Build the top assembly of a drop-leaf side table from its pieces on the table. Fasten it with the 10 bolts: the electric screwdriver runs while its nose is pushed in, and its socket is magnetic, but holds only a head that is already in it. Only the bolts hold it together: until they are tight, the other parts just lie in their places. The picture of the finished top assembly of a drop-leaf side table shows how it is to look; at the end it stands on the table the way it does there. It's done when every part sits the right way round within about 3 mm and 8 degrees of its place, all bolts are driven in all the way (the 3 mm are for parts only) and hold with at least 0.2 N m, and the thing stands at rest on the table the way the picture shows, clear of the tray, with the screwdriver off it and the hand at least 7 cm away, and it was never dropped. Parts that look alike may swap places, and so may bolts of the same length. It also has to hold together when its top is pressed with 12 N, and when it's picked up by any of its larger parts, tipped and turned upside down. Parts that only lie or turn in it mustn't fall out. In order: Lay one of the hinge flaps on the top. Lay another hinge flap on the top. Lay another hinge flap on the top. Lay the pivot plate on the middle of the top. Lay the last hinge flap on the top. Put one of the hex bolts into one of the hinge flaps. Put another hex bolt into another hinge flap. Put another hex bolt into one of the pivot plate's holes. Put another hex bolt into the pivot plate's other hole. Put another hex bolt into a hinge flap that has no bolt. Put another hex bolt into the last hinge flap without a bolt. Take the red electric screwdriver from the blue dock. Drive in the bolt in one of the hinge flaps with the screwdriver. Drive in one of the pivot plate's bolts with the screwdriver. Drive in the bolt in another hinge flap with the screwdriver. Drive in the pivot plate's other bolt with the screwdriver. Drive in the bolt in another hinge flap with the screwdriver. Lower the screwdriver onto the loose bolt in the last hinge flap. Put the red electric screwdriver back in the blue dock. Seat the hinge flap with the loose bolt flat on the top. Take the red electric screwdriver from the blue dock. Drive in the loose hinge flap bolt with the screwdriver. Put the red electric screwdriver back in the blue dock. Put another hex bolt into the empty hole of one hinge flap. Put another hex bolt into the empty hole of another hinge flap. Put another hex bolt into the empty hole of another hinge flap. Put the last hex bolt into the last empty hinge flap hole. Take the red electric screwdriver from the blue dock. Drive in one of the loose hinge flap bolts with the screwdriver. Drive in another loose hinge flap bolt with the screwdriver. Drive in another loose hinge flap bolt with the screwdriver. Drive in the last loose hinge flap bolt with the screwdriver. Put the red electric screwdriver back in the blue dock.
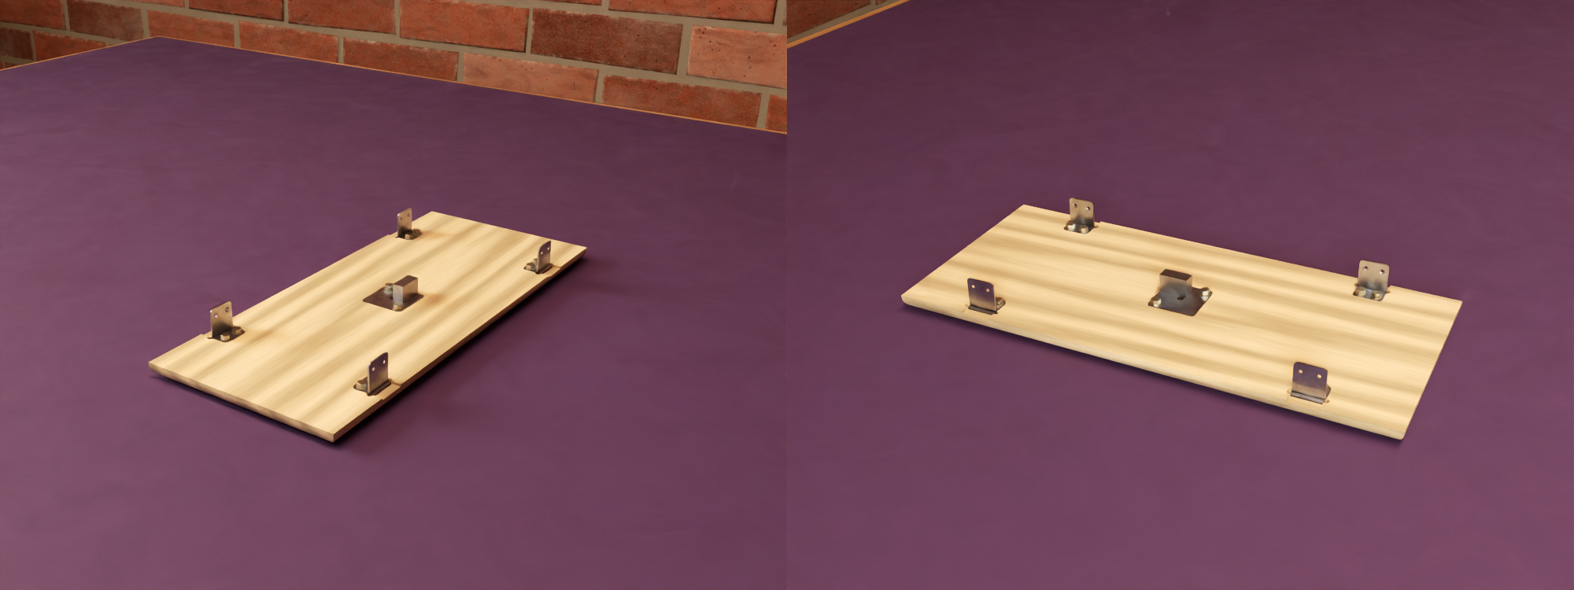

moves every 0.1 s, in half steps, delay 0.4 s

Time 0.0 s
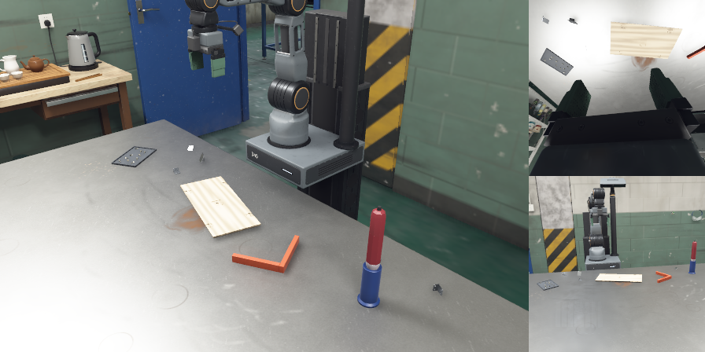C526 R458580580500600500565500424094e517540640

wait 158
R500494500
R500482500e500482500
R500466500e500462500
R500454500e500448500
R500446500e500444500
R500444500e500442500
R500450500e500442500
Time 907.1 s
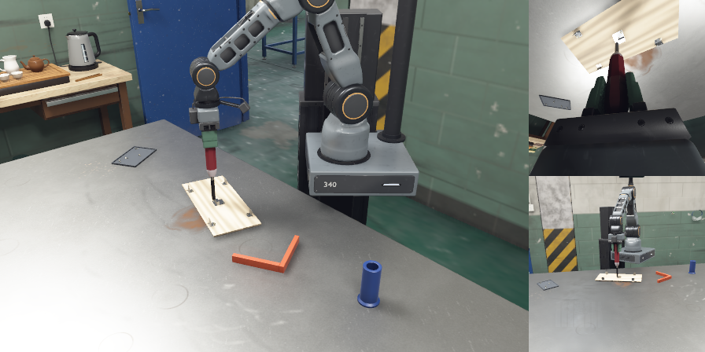C526 R460622549500600500519500402029e530526565

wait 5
R500500500
hold
R500502500
R500502500
R500504500
R500504500
R500498500
hold
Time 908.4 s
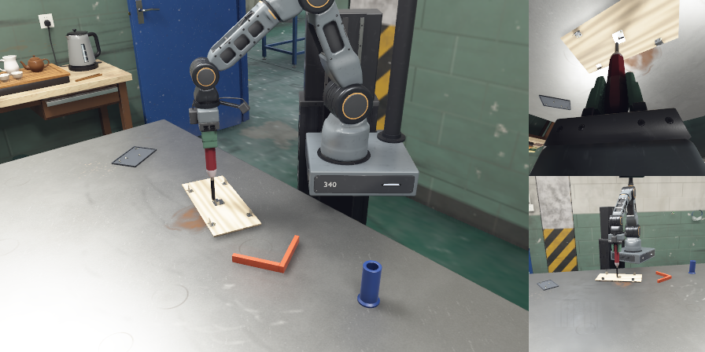C526 R460622549500600500519500402029e529526565

hold
hold
hold
hold
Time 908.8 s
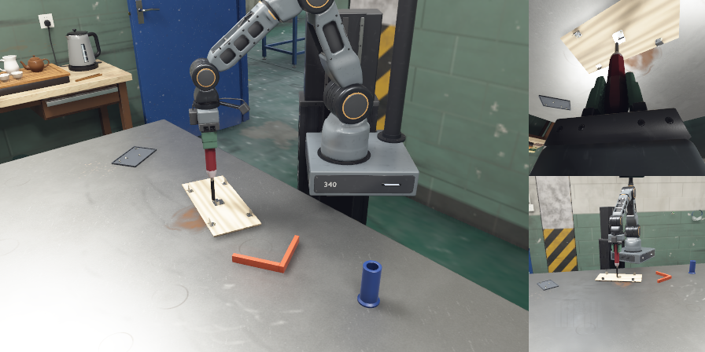C526 R460623549500600500519500402029e529526565

hold
hold
hold
hold
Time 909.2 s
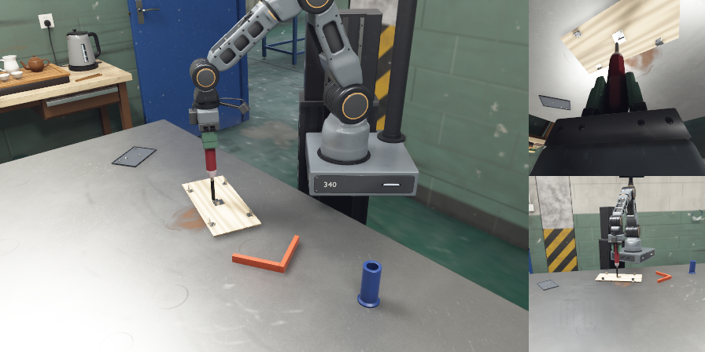C526 R460623549500600500519501402029e529526565

hold
hold
hold
hold
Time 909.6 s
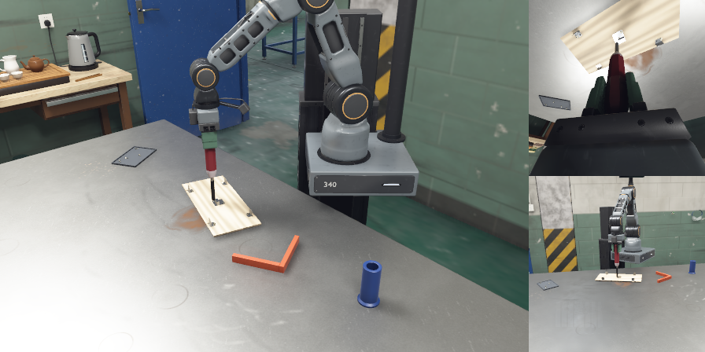C526 R460623549500600500519501402029e529526565

R501500498
R501502498497498500500
R501504498
R501506498
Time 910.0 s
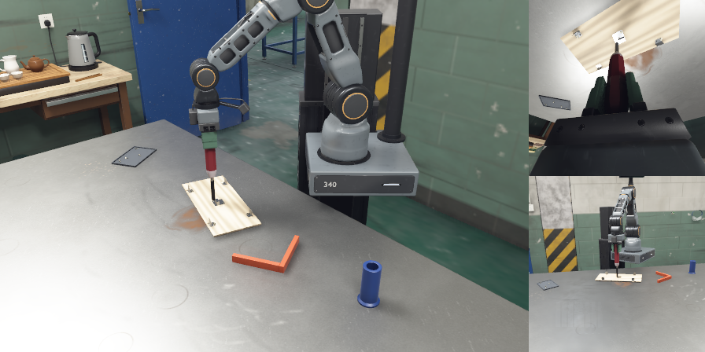C526 R460623549500600500519501402029e529526565

R500506500
R500506500
R498506499
R498506499
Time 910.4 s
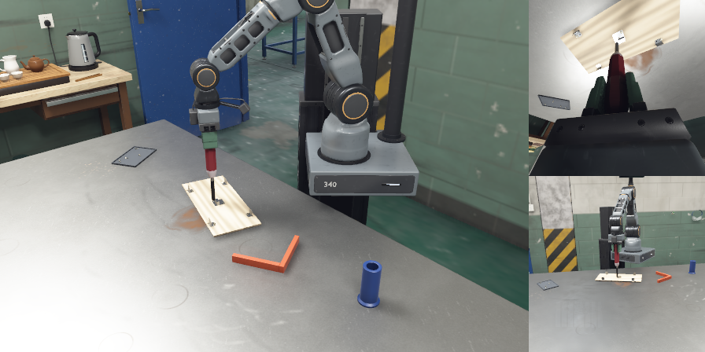C526 R460623549499600500520500402029e529526565

R498506496
R501504496
hold
R504504498
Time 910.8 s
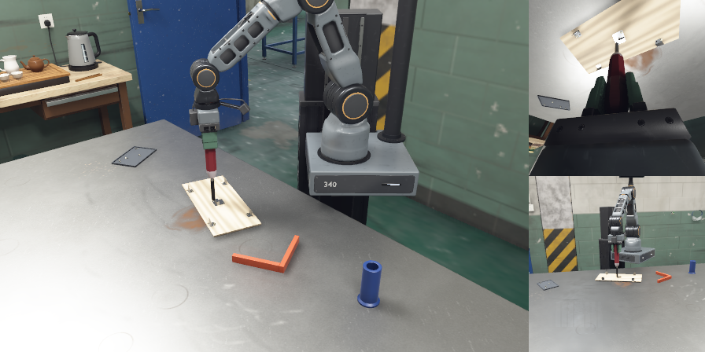C526 R460623549500600500520500402028e529526565

R503504500
R502504501
R502502501498500499500
R500502500
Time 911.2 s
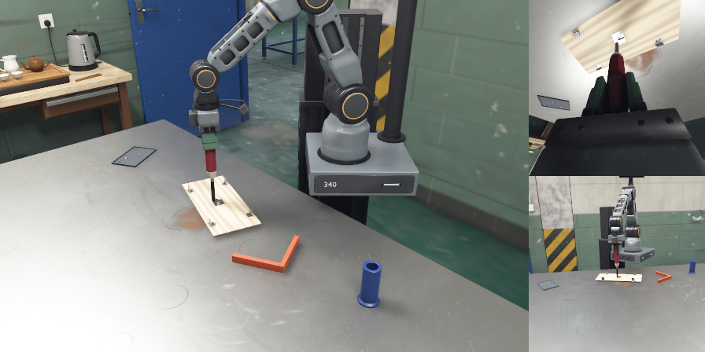C526 R460623549500600501520501402029e529526565

R500502500
R498500499
hold
R498500499
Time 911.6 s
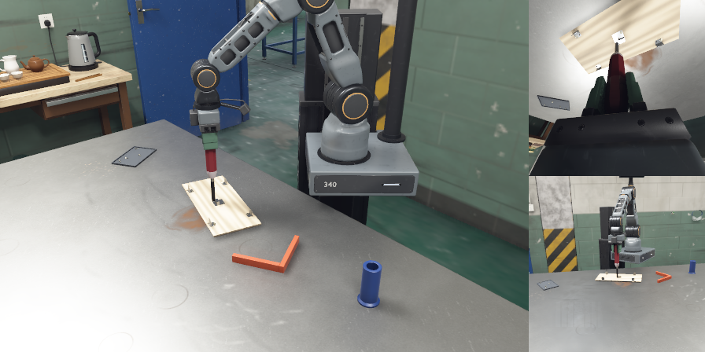C526 R460623549499600500520500402029e529526565

hold
hold
R501500498
hold
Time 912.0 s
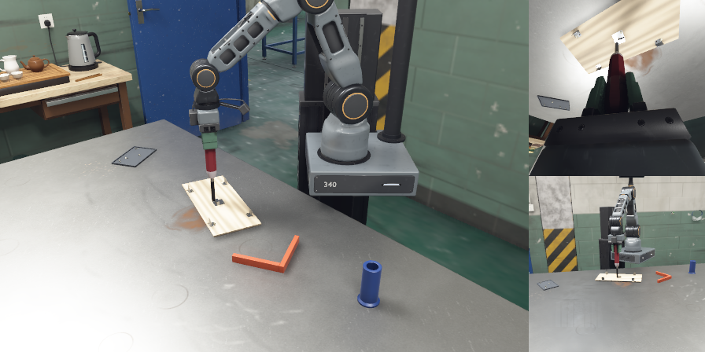C526 R460623549500600500520500402029e529526565

hold
hold
hold
hold
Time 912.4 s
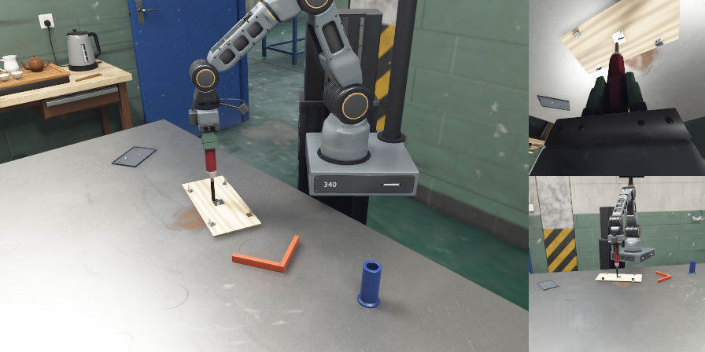C526 R460623549500600500520500402029e529526565

hold
hold
hold
hold
